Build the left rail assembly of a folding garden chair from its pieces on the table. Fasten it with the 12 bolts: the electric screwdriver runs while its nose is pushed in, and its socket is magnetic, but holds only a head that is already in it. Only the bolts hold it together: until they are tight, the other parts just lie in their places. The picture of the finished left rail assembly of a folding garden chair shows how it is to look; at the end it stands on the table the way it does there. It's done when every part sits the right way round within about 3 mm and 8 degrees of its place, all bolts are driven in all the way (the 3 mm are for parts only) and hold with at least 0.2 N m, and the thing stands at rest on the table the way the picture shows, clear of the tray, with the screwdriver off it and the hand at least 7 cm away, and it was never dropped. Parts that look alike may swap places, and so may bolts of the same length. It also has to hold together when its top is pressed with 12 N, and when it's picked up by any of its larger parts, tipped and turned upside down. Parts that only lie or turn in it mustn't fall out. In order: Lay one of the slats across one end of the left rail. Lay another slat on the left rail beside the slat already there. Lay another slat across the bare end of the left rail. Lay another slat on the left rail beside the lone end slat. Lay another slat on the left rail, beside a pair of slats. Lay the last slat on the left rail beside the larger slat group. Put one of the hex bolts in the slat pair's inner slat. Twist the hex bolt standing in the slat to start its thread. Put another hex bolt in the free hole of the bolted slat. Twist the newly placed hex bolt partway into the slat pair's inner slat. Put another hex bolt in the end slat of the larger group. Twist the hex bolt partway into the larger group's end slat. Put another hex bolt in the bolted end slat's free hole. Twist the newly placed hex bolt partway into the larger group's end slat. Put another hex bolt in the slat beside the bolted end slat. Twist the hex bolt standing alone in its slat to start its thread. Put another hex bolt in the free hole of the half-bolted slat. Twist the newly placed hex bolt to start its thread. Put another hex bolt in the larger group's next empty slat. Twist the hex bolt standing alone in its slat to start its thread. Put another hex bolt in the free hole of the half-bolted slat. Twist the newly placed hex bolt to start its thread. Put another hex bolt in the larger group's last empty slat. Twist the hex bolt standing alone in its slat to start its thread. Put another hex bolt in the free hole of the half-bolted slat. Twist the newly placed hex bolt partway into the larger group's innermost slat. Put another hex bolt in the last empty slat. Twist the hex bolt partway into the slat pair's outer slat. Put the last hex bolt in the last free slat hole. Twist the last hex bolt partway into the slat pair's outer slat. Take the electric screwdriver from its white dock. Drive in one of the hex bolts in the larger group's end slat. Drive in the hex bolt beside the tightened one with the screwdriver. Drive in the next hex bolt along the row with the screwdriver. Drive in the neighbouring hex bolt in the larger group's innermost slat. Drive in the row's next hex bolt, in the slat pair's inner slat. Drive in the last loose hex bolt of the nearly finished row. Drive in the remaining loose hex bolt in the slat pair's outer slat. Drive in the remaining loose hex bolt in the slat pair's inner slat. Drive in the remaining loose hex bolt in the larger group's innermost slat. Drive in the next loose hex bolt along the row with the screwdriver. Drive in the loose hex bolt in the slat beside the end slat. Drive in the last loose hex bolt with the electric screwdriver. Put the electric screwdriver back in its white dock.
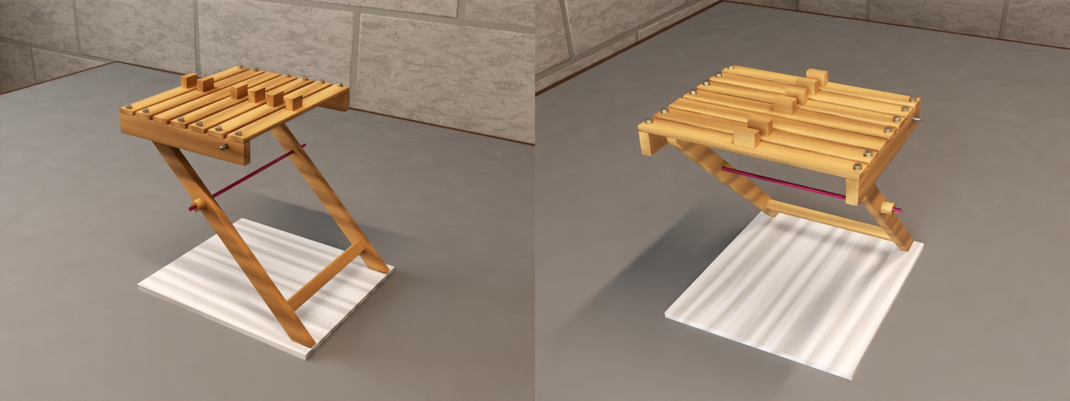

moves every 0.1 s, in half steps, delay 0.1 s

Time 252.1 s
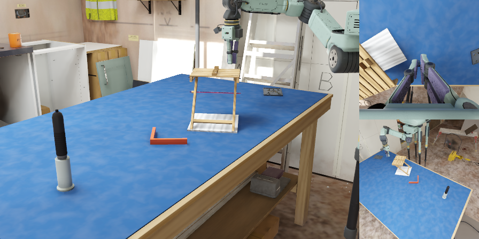C518 R555575685501600500556500583006e642525701

R432488424498472502500
R430496424500470500500
R426498426500470500500
R428496432500472502500
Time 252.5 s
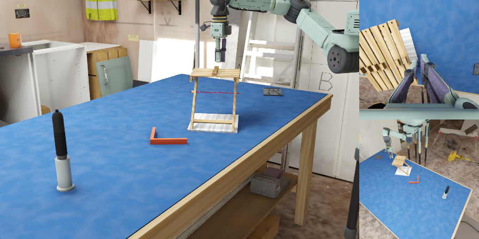C518 R540571669501600499538500593006e625525695

R440496440500476502500
R454496452500480502500
R468498468500486502500
R480498482500492502500
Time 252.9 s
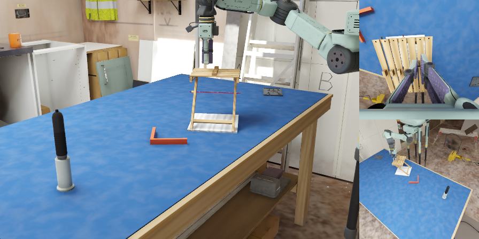C518 R526571656501600500519500598006e608526687

hold
hold
R500500500
hold
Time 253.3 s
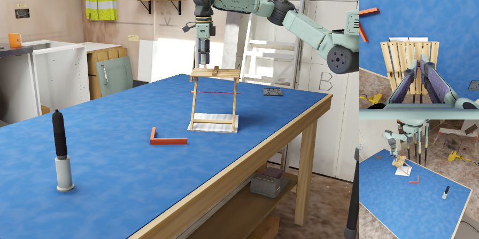C518 R524570654500600500517500599006e607526686

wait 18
R500504502
R500510506
R500516508500502500500
R502518508
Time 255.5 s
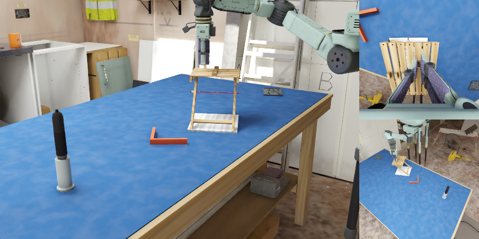C518 R524571655500600500517500599006e607526686

R502520508
R500518504
R500512502
R500506500
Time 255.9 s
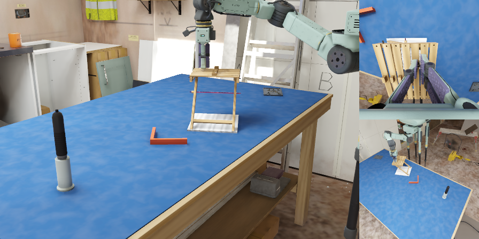C518 R525576656500600500518500598006e608528688

R500504502
R498504502
R498502502500502500514
R500500500500502500506
